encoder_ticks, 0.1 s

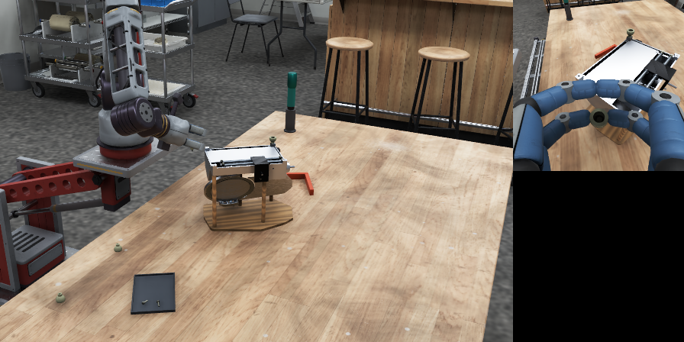R joints 51 29 115 42 88 -63, 643 -167 254, 17 87 -47, 98 -19 0, 0, tips 18 -8 130, 18 4 130, -18 16 130, -18 -16 130. Torso joints 380. Base. Camera 1390 -1491 825, -36 84 -40, 91 41 2
2631,2375,3356,2529,3045,1331,0,18,-8,130,18,4,130,-18,16,130,-18,-16,130,380,0,0,2048

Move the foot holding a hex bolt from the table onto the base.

2605,2357,3388,2527,3034,1320,0,18,-6,129,18,1,129,-18,12,129,-18,-12,129,380,0,0,2048
